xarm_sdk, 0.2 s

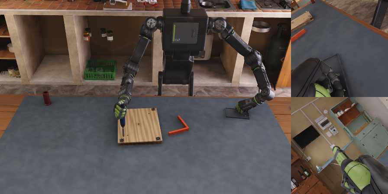R 714 -336 252, 82 56 -8, 57 -80 21, 0, tips 65 95 80, 22 41 66, 5 42 70, -12 39 72, -29 44 70. L 351 382 -2, -21 -3 -98, 5 100 -4, 0, tips 18 -39 106, 19 -52 108, 7 -43 72, -9 -41 64, -21 -39 58. Base. Camera 1916 -252 1201, -82 0 -57, 0 100 1
right.set_servo_cartesian([713.5, -336.1, 251.5, 111.3, -77.2, 103.5])
right.set_gripper_position(0)
right.move_thumb(65.0, 95.1, 80.1)
right.move_index(22.4, 41.3, 65.5)
right.move_middle(4.9, 41.6, 70.5)
right.move_ring(-11.8, 38.9, 71.8)
right.move_little(-28.9, 44.1, 70.4)
left.set_servo_cartesian([350.7, 381.8, -1.8, -177.8, -12.3, 176.7])
left.set_gripper_position(0)
left.move_thumb(17.5, -39.1, 105.6)
left.move_index(19.0, -52.4, 107.9)
left.move_middle(6.8, -43.3, 71.9)
left.move_ring(-9.5, -40.7, 64.1)
left.move_little(-21.1, -39.3, 57.7)
base.move(0.0, 0.0, 0.0)

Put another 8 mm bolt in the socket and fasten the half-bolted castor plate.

right.set_servo_cartesian([714.0, -336.4, 251.5, 112.8, -77.1, 102.1])
right.move_thumb(64.4, 95.4, 79.3)
right.move_index(22.4, 42.1, 61.7)
right.move_middle(5.0, 42.8, 65.7)
right.move_ring(-11.3, 40.2, 67.5)
right.move_little(-28.9, 43.9, 68.8)
left.set_servo_cartesian([350.3, 381.8, -1.0, -177.8, -12.4, 176.7])
left.move_index(18.9, -52.0, 107.2)
left.move_middle(6.7, -43.2, 72.1)
left.move_ring(-9.5, -40.9, 64.1)
left.move_little(-20.5, -39.2, 58.2)
base.move(-0.1, 0.0, 0.0)
